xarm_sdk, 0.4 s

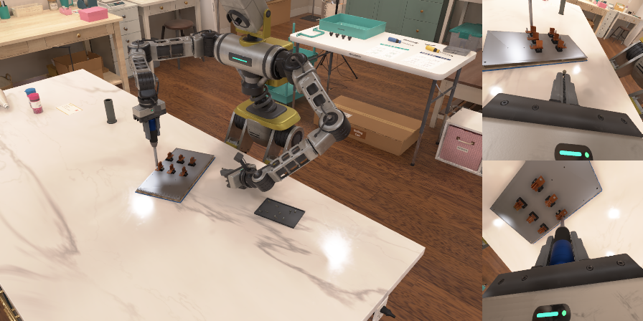R 472 -110 930, 0 1 -100, 100 -5 0, 31. L 361 149 820, -8 -94 -33, -100 9 0, 2. Base. Camera 1246 1035 1683, -62 -56 -54, -67 74 0
right.set_servo_cartesian([471.8, -110.4, 930.0, 179.8, -0.4, 87.2])
right.set_gripper_position(239)
left.set_servo_cartesian([361.0, 149.3, 820.0, 179.6, -70.7, -94.7])
left.set_gripper_position(13)
base.move(0.0, 0.0, 0.0)

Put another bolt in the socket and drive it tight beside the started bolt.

right.set_servo_cartesian([471.8, -110.6, 927.3, 179.8, -0.7, 87.2])
right.set_gripper_position(0)
left.set_servo_cartesian([361.0, 149.4, 820.0, 179.5, -70.7, -94.6])
left.set_gripper_position(0)
base.move(0.0, -0.1, 0.0)
